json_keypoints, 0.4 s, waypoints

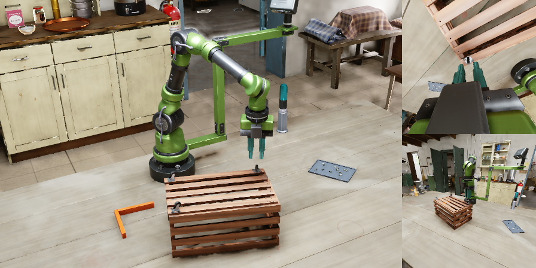R 365 140 220, -3 1 -100, -54 -84 1, 21. Camera 1514 -548 981, -81 36 -46, 42 90 -4
{"arm": {"points": [369.6, 138.6, 339.7, 376.7, 157.5, 219.6, 354.2, 122.8, 220.0]}}

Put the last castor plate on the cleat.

{"arm": {"points": [366.7, 138.6, 336.8, 379.2, 154.9, 216.8, 353.7, 122.3, 216.8]}}
